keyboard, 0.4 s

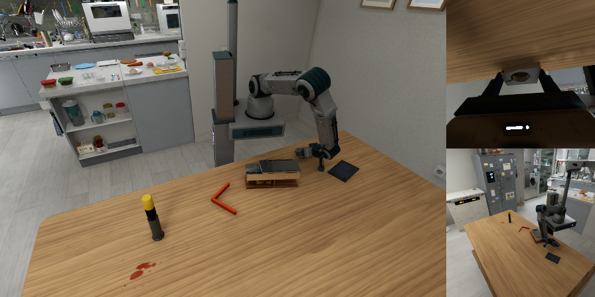R 441 780 1018, -17 64 75, -98 -1 -21, 75. Base. Camera 811, -1 59 81, 100 2 0

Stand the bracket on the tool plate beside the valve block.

> r59 s4 k8 e5 j17 x10
